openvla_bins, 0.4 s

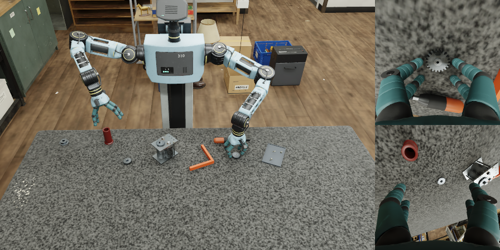R -392 -31 1525, 29 86 42, 96 -25 -14, 112, tips 19 -66 131, 19 66 131, -19 66 131, -19 -66 131. L 246 139 1610, -1 74 67, -95 20 -25, 51, tips 19 34 131, 19 -34 131, -19 -34 131, -19 33 131. Base. Camera 1146, 0 -77 -63

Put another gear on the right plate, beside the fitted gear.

128 128 128 128 128 128 255 128 128 128 128 128 128 128 128 128 128 128 128 128 129 128 128 128 128 96 128 124 128 128 132 128 128 132 128 128 124 128 128 128 128
